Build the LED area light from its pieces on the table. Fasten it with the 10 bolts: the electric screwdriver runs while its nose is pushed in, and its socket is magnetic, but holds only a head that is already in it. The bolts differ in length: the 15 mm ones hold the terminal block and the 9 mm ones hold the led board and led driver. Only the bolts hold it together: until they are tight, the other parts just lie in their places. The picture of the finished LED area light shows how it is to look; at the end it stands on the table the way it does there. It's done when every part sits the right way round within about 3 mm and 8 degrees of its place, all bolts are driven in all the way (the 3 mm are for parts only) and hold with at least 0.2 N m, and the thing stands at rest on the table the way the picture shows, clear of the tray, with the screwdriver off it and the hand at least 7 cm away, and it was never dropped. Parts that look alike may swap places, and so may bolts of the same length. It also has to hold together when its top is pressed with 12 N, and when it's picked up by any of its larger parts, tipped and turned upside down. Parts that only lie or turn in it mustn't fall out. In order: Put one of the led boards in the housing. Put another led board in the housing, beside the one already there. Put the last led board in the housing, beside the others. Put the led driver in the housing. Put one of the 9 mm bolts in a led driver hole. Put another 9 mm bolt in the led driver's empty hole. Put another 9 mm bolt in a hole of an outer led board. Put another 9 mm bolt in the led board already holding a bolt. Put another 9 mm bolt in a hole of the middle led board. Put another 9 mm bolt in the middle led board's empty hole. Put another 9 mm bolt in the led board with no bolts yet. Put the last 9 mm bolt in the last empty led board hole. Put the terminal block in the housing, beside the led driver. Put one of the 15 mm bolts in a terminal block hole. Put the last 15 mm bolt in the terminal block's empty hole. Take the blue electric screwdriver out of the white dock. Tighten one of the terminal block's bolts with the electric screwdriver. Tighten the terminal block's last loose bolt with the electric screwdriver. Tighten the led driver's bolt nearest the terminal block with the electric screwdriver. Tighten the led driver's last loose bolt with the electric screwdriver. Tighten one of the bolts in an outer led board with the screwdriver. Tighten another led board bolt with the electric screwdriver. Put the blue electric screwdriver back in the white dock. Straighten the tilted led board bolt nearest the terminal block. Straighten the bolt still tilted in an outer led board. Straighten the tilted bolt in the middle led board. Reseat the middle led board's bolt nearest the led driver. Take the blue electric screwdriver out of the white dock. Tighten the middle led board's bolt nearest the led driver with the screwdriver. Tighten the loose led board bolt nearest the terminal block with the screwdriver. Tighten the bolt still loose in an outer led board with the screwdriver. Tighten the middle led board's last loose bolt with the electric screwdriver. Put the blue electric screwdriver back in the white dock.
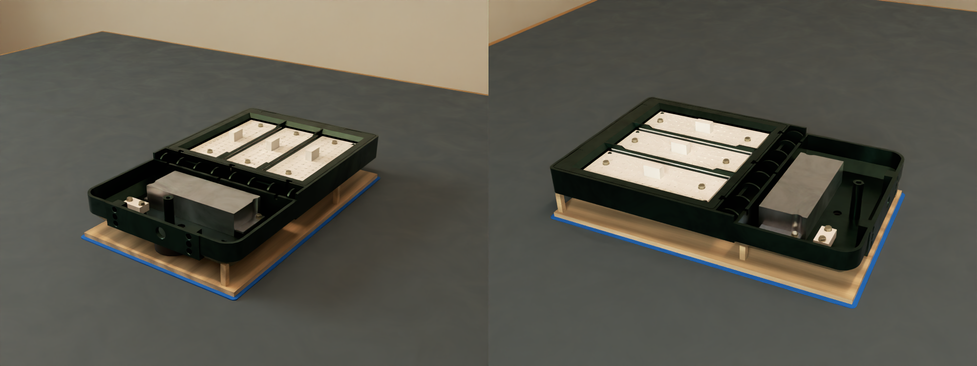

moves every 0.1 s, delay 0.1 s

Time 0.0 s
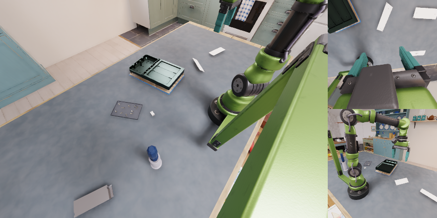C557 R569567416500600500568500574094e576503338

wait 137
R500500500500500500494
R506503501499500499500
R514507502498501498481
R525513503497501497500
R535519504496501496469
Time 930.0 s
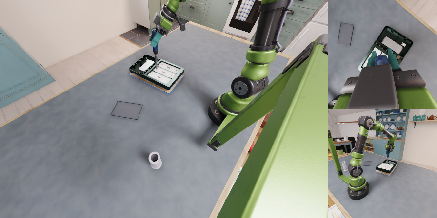C557 R483582409445583494485497599031e563508358

R501499500
R502500500
hold
hold
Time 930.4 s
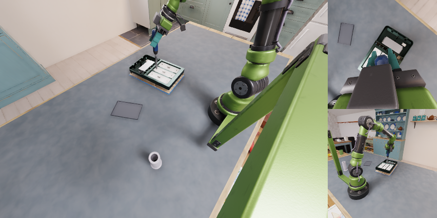C557 R483582409445583494485497599031e563508357

hold
R500499501
R499499501
hold
R500500499
R500500498
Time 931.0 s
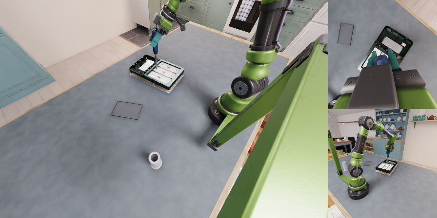C557 R483582409445583494485497599031e563508358

R500500499
hold
R501500501
R501500502
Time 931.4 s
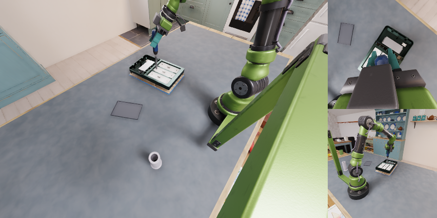C557 R483582409445583494485497599031e563508358

hold
R500500500
hold
hold
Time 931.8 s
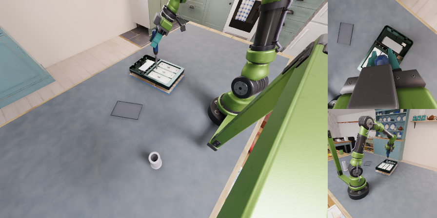C557 R483582409445583494485497599031e563508358

hold
hold
R501500500
hold
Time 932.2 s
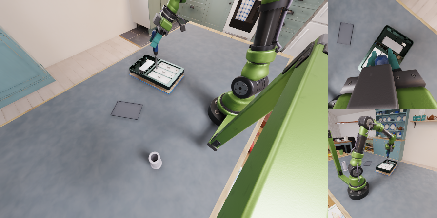C557 R483582409445583494485497599031e563508358

hold
R500500499
hold
R500500500
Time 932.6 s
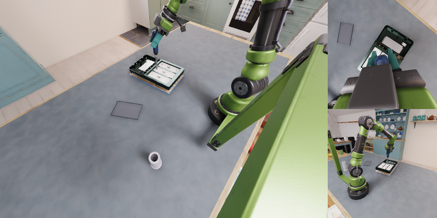C557 R483582409445583494485497599031e563508358

hold
R500501500
hold
hold
